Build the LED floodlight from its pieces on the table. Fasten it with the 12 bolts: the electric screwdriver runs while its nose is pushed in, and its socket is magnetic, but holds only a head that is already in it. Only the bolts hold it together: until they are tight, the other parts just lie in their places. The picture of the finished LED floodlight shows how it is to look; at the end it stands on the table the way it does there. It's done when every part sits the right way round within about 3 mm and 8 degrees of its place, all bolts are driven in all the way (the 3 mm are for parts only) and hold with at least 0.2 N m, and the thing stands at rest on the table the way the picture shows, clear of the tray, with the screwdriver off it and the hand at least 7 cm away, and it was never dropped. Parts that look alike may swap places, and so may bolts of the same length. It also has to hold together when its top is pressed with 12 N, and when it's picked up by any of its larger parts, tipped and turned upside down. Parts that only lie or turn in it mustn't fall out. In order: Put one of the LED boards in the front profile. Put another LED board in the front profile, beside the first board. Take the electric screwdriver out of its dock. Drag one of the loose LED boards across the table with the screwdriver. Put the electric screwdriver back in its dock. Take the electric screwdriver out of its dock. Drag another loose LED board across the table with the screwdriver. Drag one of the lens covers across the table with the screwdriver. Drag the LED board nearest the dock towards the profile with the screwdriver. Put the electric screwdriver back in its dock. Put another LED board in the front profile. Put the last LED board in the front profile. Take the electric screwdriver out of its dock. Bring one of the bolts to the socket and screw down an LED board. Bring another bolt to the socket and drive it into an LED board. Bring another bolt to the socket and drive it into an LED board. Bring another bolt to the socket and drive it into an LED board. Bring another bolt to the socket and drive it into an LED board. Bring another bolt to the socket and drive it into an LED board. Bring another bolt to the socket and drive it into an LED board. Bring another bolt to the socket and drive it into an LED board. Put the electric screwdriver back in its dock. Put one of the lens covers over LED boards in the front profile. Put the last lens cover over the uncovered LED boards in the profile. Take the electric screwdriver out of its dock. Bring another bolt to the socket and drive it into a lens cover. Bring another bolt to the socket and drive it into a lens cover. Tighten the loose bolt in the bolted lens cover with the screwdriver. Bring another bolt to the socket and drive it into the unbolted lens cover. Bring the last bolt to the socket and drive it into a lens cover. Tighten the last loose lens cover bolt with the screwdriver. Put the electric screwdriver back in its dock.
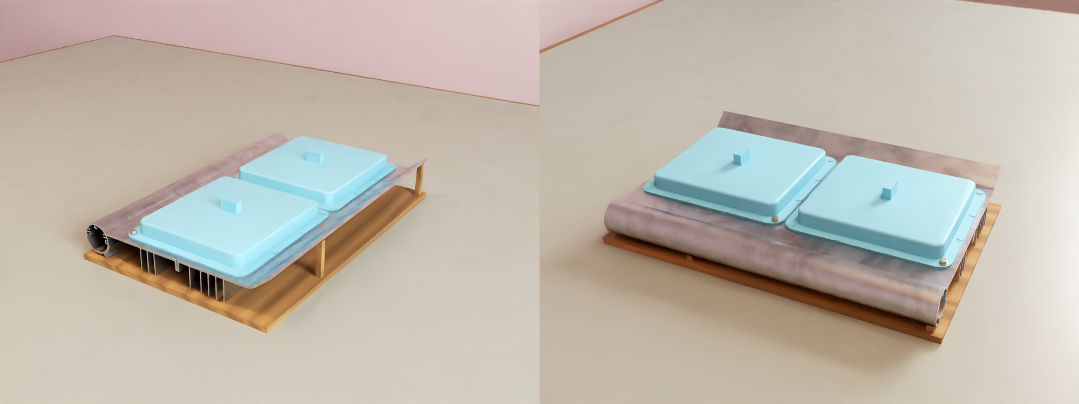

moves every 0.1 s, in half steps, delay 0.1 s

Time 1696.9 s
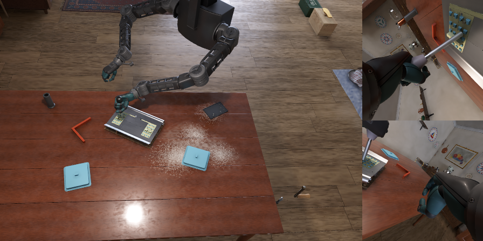C553 R407831566472591468440458432003t517534606i518560608m506544574r490540566e431779688 L436813489483507402598495483000t536437603i520465570m505467570r491469565e551770530

hold
Lm501486490
L502508504
hold
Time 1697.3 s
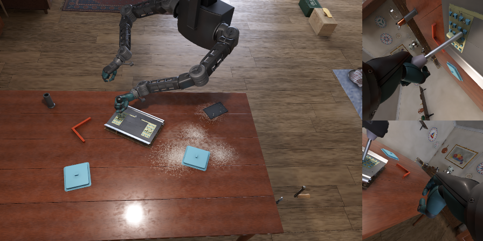C553 R407831566472591468440458432003t517534606i518560608m506544574r490540566e431779688 L436813489483507402598495483000t536437603i520465570m506467570r491469565e551770530

Lr500488487
L502510504
L500510504m500486490
Lr499488487
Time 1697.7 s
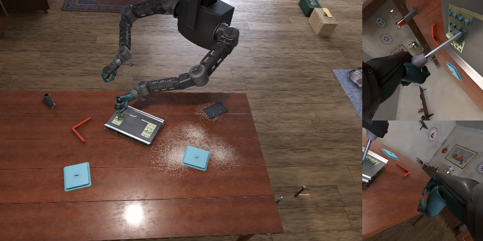C553 R407831566472591468440458432003t517534606i518560608m506544574r490540566e431779688 L436814489483507402598495483000t536437603i520465570m506467570r491469565e551770530

hold
L502508504m499486490
hold
hold
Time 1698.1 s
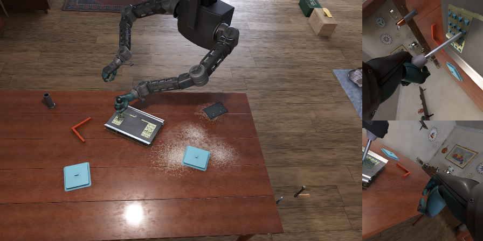C553 R407831566472591468440458432003t517534606i518560608m506544574r490540566e431779688 L436814489483507402598495482000t536437603i520465570m505467570r491469565e551770530

hold
hold
L502510504m500486490
hold
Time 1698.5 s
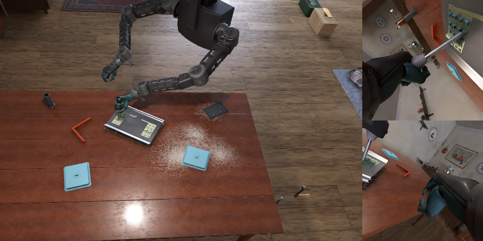C553 R407831566472591468440458432003t517534606i518560608m506544574r490540566e431779688 L436814489483507402598495483000t536437603i520465570m505467570r491469565e550770530

hold
hold
hold
hold
hold
Lr498488487
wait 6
Lr499488488
hold
hold
Lr500488487
hold
hold
hold
Li502491487
Lm500486491
hold
Li501491487r499488487
hold
Lm500486490
hold
hold
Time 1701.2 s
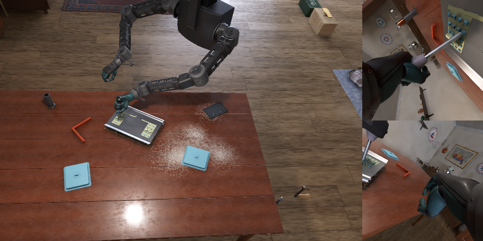C553 R407831566472591468440458432003t517534606i518560608m506544574r490540566e431779688 L436814489483507402598495482000t536437603i520465570m506466570r491469565e551770530

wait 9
R504500500 L502506504497500499500r498488487
R520502496500500496500 L502498504
R540504490500498491500 L502486504
R566504478501496486500 L504472498502498504500r499488487
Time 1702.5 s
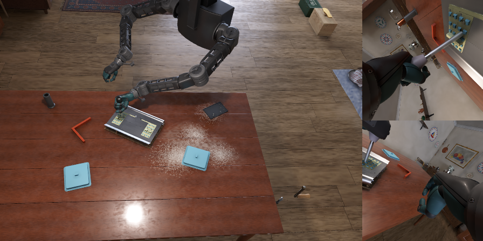C553 R411831565475591468439459431003t517534606i518560608m506544574r490540566e432780687 L436813489483507402598494482000t536437603i520464571m506466570r491469565e551769529

R584500470501496481500 L509454491507496508500
R596500471502496478500 L524442482515494510500e531468469
R599504476502494478500 L545446473520490516500
R601504481505492479500e504514470 L570472474525488521500
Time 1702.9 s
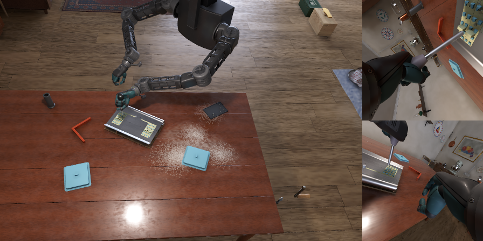C553 R431832559490594468437469429003t517534606i518560608m506544574r490540566e433784682 L441803486487514402599504487000t536437603i520465571m506466570r491469565e557765524

R602502483505492479500 L590504476529486523500e580504459
R604500487506492481500 L598516479529484523500i501491486
R605500493508492482500 L596516480529484523500r499488487
R606498499510492481500e510514467 L593520479529486525500
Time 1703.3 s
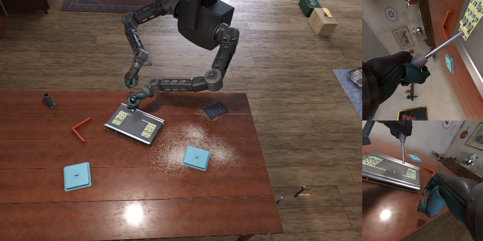C553 R451832557504596472437480425003t517534606i518560608m506544574r490540566e434787677 L459805482492530405598520499000t536437603i520465570m506466570r491469565e570766518

R606498502510490481500 L595526478529486525500
R600496507510490485500 L595532483530484522500e586510490
R593496516511490487500 L596536489530484522500
R574494515509490488500 L593532491529484525500
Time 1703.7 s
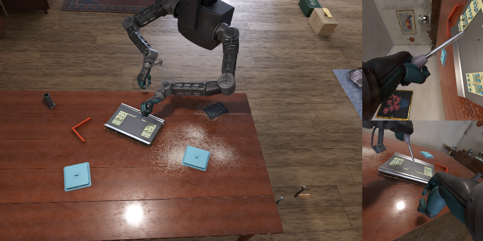C553 R476831559518596481442495419003t517534606i518560608m506544574r490540566e437792668 L482813478495551414591538517000t536437603i520465570m506466570r491469565e594770514

R552496508507494492500 L593532491529484525500
R528498501504496495500 L590534494529484525500m499487489e583500507
L588538498529486523500
R500500500500500500500 L571530500524488519500
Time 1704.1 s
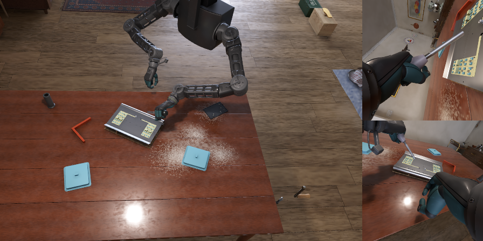C553 R484830560523596485444500417003t517534606i518560608m506544574r490540566e438793666 L502821478493567426580548536000t536437603i519465570m505467570r491469565e612771516

L551522502518492513500
L526510502510496506500i502491486
R497500499 L509502500504498503500m500486490
hold
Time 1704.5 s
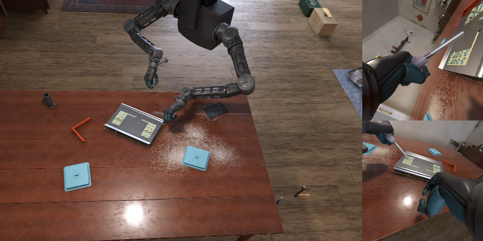C553 R484831560523596485444500417003t517534606i518560608m506544574r490540566e438793666 L509824478491573432575550543000t536437603i520465570m505467570r491469565e618770517

hold
hold
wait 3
B500500501
B500500506
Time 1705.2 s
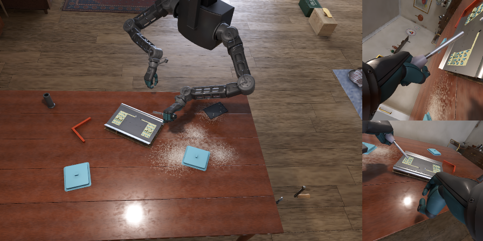C553 R484831560523596485444500417003t517534606i518560608m506544574r490540566e438793666 L509824478491573432575550543000t536437603i520465570m505467570r491469565e619771517

Lm500486490 B500500514
B500500524
B500500533
B500500541
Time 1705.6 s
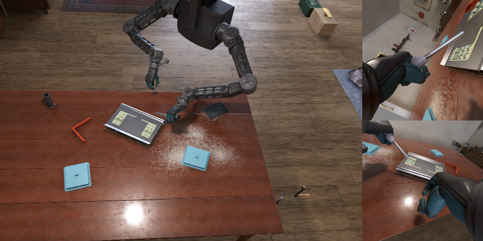C553 R488831557524596486449500414003t517534606i518560608m506544574r490540566e437793658 L517824476495573431573550547000t536437603i520465570m505467570r491469565e626771521

Li501491486 B500500549
B500500557
B500500563
B500500568
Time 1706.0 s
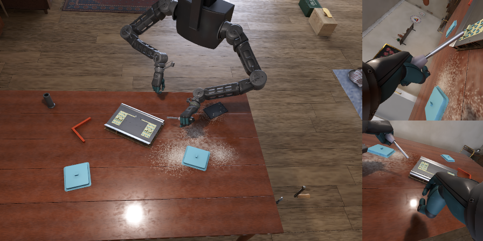C553 R499831548525596489460500408003t517534606i518560608m506544574r490540566e435793644 L539824472504573431566550556000t536437603i520465570m505467570r491469565e640771530

Lr500488487 B500500573
B500500577
B500500580
B500500582
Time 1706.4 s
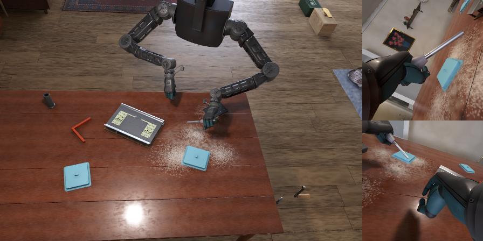C553 R521831538527596495481500402003t517534606i518560608m506544574r490540566e437793618 L576824472518573434552550569000t536437603i520465570m506467570r491469565e662771551

B500500582
B500500582
Lr499488487 B500500580
B500500578
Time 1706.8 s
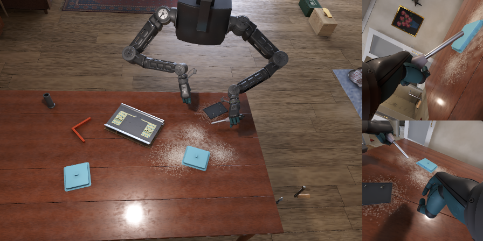C553 R547831532527596501505500400003t517534606i518560608m506544574r490540566e447793589 L616824482534573440534550580000t536437603i520465570m506467570r491469565e680771579

B500500574
B500500570
B500500565
B500500559
